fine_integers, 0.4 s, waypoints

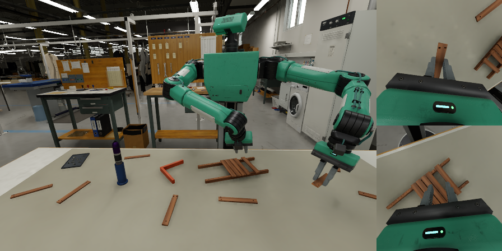R 520 102 109, -54 14 -83, 3 99 15, 32. L 689 372 113, 4 -23 -97, -59 -79 16, 19. Base. Camera 1326 107 515, -90 -29 -33, -30 95 -4
52035,10200,10896,187,-25576,-1983,3189,68860,37202,11323,27891,-9075,1636,1946,0,0,0

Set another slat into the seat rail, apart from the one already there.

51884,9112,14134,-4613,-20518,-2754,3189,66392,31290,16173,25482,-7479,2762,48,-2,-1,2
